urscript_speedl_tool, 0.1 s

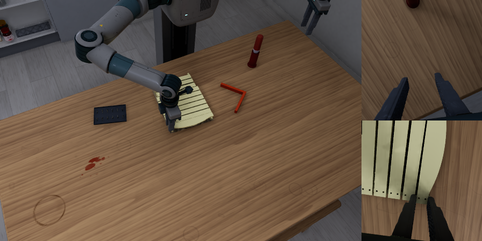R -27 1086 721, -1 100 0, 36 0 -93, 21. L 618 913 1174, 0 100 0, -13 0 99, 52. Base. Camera 1133, 2 82 57, 100 -2 0

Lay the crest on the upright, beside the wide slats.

speedl(in_tool([0.000, 0.000, 0.000, 0.00, 0.00, 0.00]), a=5) # right
rq_move(215) # right
speedl(in_tool([0.000, 0.000, 0.000, 0.00, 0.00, 0.00]), a=5) # left
rq_move(151) # left
set_base([0.000, 0.000, 0.00])
